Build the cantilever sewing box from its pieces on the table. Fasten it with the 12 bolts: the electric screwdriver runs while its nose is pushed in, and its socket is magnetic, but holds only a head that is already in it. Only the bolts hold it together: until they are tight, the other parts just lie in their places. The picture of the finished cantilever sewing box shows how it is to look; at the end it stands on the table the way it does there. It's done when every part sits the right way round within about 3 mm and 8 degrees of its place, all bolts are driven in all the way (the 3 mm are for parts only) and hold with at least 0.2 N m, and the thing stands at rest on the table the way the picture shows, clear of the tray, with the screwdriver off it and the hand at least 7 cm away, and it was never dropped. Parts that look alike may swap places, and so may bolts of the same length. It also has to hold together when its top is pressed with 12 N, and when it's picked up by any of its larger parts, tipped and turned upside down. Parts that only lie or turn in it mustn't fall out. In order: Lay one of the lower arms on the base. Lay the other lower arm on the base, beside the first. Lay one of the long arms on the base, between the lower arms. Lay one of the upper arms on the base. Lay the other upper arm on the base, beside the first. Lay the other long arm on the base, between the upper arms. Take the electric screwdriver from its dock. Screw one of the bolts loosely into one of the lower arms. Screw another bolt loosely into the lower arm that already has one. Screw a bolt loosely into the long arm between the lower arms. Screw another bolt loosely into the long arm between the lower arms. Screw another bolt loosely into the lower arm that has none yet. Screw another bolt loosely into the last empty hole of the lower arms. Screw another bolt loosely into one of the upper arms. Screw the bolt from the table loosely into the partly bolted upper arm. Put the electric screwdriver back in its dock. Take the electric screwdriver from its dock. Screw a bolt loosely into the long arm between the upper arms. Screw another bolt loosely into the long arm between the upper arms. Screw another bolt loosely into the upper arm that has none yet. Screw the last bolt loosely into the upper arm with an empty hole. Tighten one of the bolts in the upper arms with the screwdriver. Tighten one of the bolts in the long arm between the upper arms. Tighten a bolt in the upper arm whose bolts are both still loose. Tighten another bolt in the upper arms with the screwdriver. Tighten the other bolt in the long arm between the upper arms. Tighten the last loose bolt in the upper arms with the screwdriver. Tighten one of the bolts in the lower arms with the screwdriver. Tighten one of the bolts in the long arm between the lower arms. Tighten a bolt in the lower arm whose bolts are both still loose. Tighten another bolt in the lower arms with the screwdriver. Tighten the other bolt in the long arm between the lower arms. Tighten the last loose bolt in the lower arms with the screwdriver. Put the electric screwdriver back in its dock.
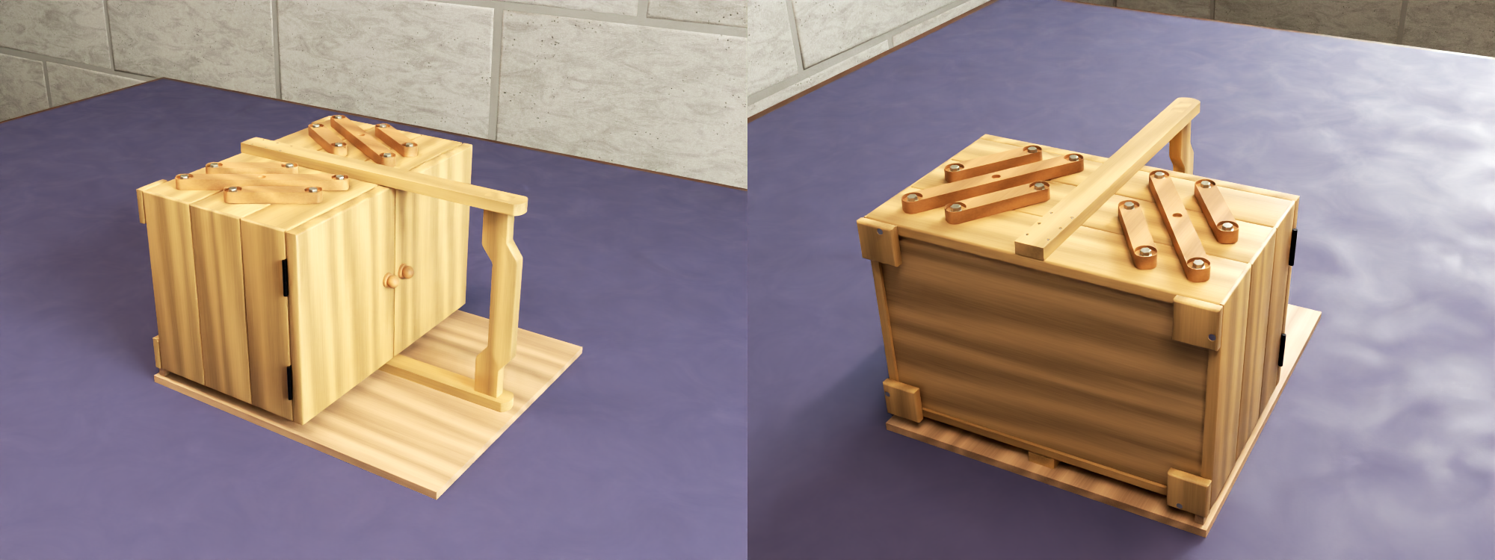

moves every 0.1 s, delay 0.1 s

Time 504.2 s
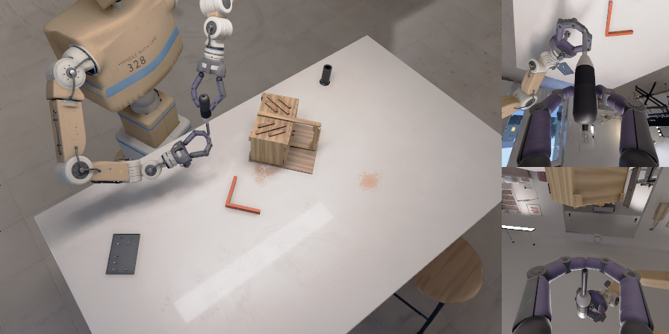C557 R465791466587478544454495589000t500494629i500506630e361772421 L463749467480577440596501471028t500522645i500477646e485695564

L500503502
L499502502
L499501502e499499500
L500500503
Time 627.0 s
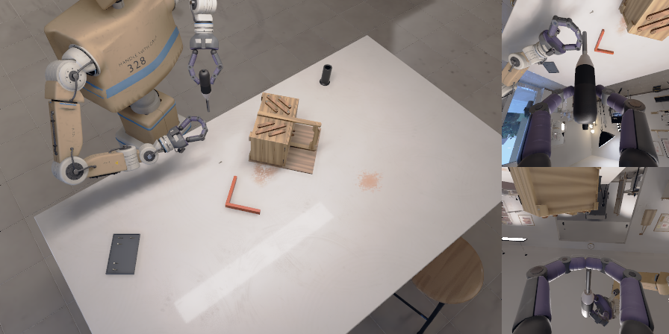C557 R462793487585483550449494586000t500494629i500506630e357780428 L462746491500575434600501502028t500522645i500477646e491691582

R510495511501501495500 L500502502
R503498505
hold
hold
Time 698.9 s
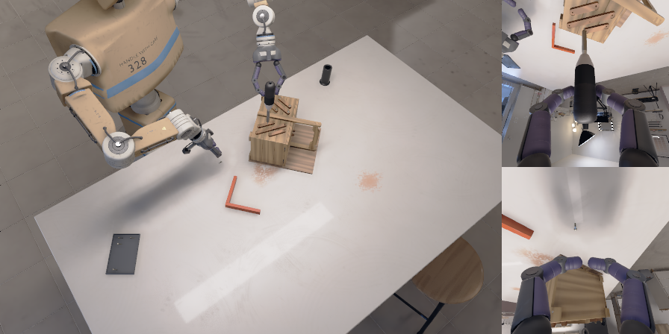C557 R468823477532591527451492587007t500488630i500511630e403750427 L518753485511574434598501517028t500522645i500477646e497705584

R506518497487500521500e547482560 L527499499499497499500
R504522498489500518500 L520503500
R503526498491500512500 L511507499500498500500
R501524499495500506500 L504508499
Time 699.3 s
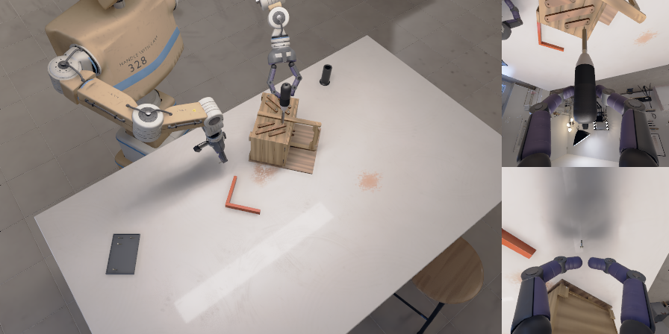C557 R470832474502599510453492588007t500488630i500511630e421744450 L530754484513574434598501521028t500522645i500477646e497705580

R500517500 L499505499
R498509500 L497503500
R497504500499499499500 L497502500
L497501501
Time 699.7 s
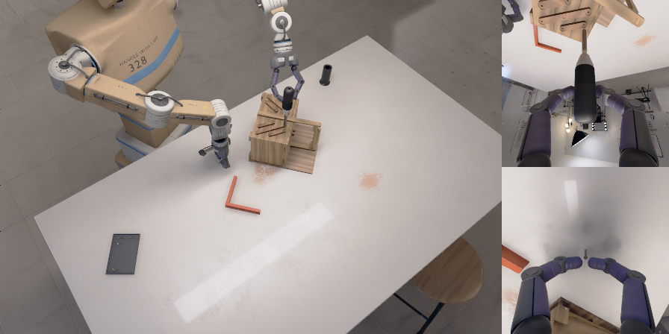C557 R471840474496600506454493588007t500488630i500511630e425748462 L531757483514574434598501522028t500522645i500477646e497707579

L498500501
R497498501 L498499501
L497499500
L497499500
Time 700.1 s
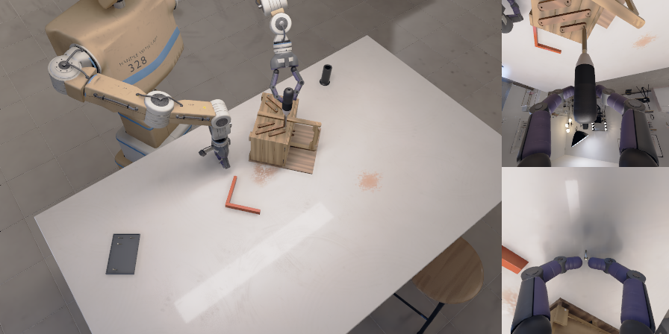C557 R471841474497600505453494588007t500488630i500511630e425748463 L531759484514574434598501522028t500522645i500477646e498708580

L498499500
hold
hold
hold
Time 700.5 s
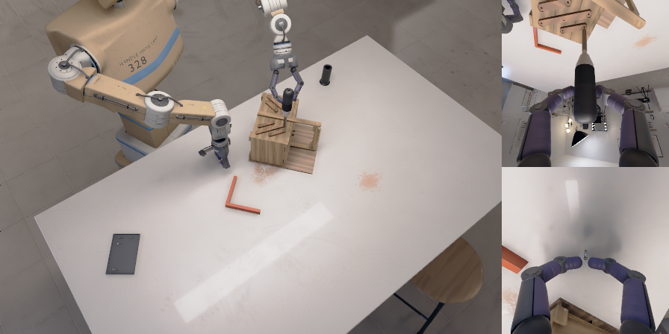C557 R471841474497600505453494588007t500488630i500511630e425748462 L531759484514574434598501522028t500522645i500477646e498708580

hold
hold
hold
hold
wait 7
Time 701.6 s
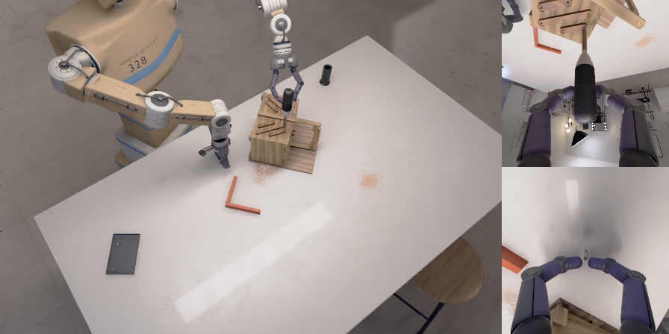C557 R471841474497600505453494588007t500488630i500511630e425748462 L531759484514574434598501522028t500522645i500477646e498708580

hold
hold
hold
hold
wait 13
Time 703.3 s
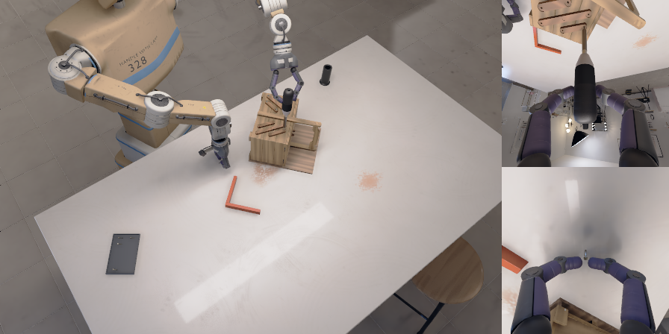C557 R471841474497600505453494588007t500488630i500511630e425748462 L531759484514574434598501522028t500522645i500477646e498708580

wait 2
L498498500
L498499500
L498501500
L498501500
L498501501
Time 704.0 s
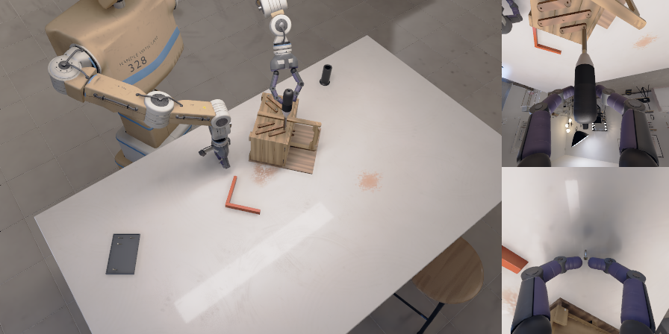C557 R471841474497600505453494588007t500488630i500511630e425748462 L531760483514574434598501522028t500522645i500477646e498709579

hold
L497500501
L497500501
L498500500
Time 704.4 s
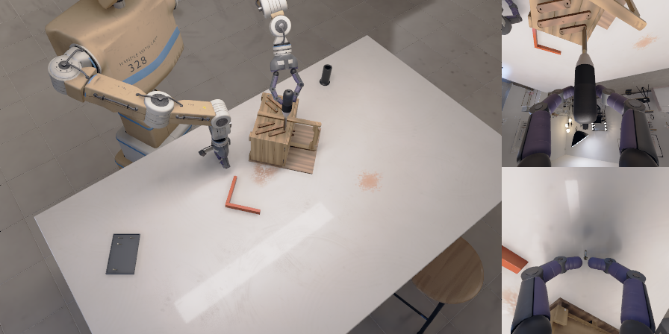C557 R471840474497600505453494588007t500488630i500511630e425748462 L531760484514574434598501522028t500522645i500477646e498709580

hold
L498499501
L498499501
hold
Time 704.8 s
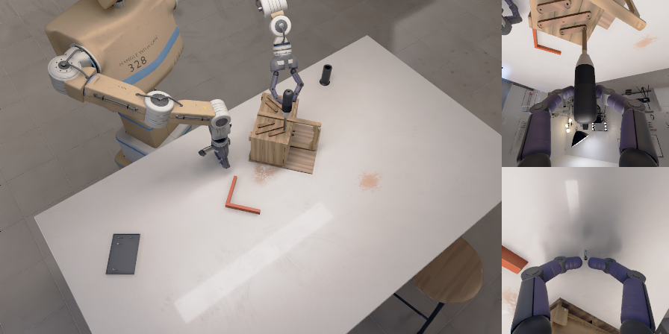C557 R471841474497600505453494588007t500488630i500511630e425748463 L531761484514574434598501522028t500522645i500477646e498709580

hold
hold
hold
hold
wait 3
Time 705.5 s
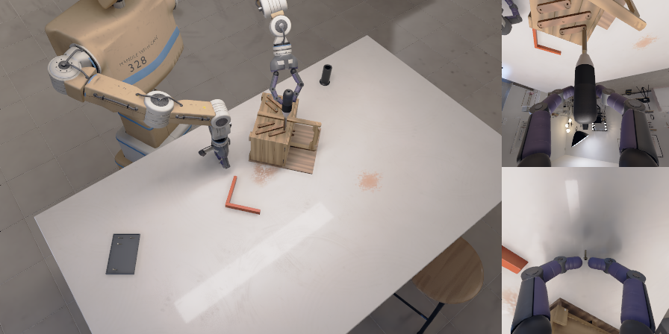C557 R471841474497600505453494588007t500488630i500511630e425748463 L531761484514574434598501522028t500522645i500477646e498709580

hold
hold
hold
hold
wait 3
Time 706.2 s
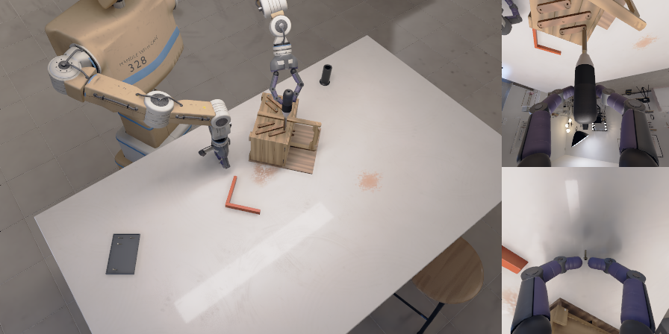C557 R471840474497600505453494588007t500488630i500511630e425748463 L531761484514574434598501522028t500522645i500477646e498709580

hold
hold
hold
hold
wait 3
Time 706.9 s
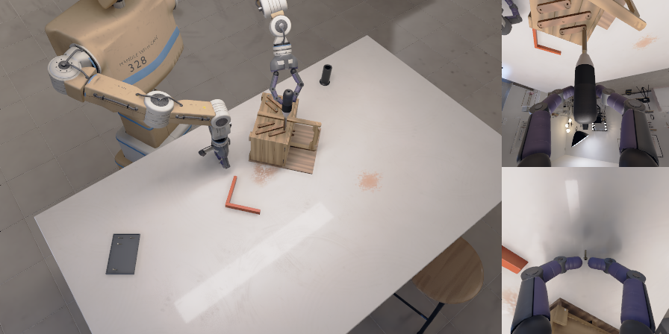C557 R471840474497600505453494588007t500488630i500511630e425748463 L531761484514574434598501522028t500522645i500477646e498709580

hold
hold
hold
hold
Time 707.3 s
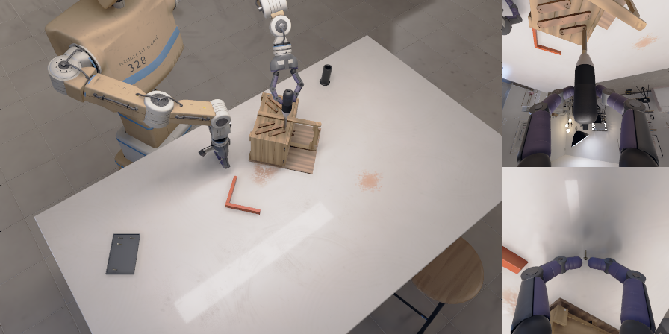C557 R471840474497600505453494588007t500488630i500511630e425748463 L531761484514574434598501522028t500522645i500477646e498709580

hold
L498498500
L498497499
L497497498
L497498499
